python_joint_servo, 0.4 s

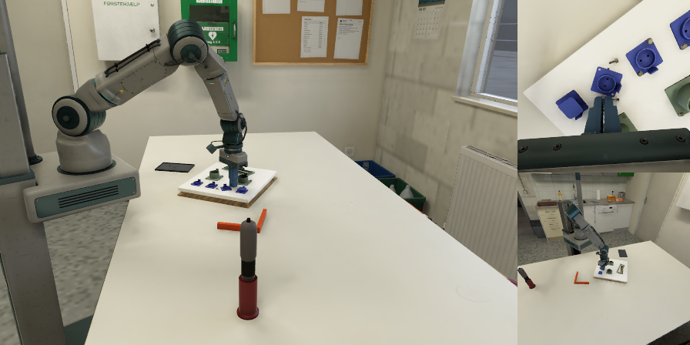R joints 47 54 41 111 -58 39 -149, 514 -127 50, 0 0 -100, 0 100 0, 2. Torso joints 546. Base. Camera -253 -1186 569, 60 72 -34, 77 -64 2
arm.servo_j([0.817, 0.943, 0.707, 1.939, -1.019, 0.673, -2.592])
arm.gripper.move(0.002)
torso.move(0.546)
base.move(0.000, 0.000, 0.000)

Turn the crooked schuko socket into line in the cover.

arm.servo_j([0.851, 0.969, 0.755, 1.938, -1.056, 0.704, -2.820])
arm.gripper.move(0.006)
